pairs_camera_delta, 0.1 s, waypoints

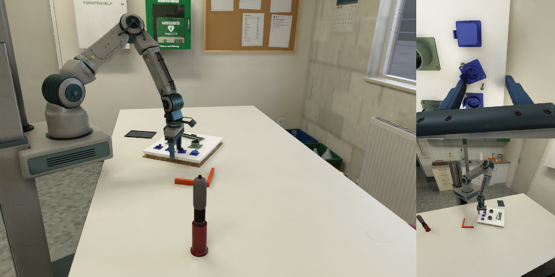R -143 56 1377, 0 91 41, -29 39 -87, 69. Base. Camera 569, 2 -94 -34

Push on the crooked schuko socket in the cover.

position x=+1 y=+1 z=+1 rotation rx=+0.6 ry=+0.0 rz=-0.1 grip=-1 | base forward=+0 left=+0 turn_left=+0.0
